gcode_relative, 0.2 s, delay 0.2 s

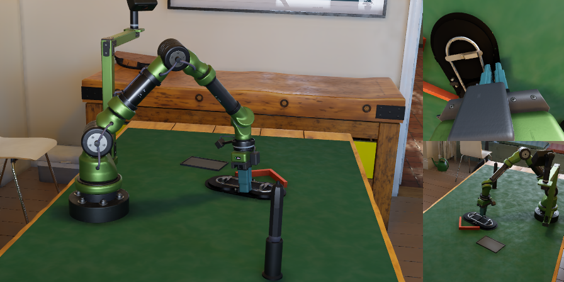R 404 201 787, 9 -3 -100, -31 -95 0, 11. Camera 495 -1532 1449, -11 95 -29, 99 12 3

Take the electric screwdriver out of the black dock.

G91 G1 X2.5 Y-6.8 Z24.3 A-0.5 B0.2 C-1.2 S11.0
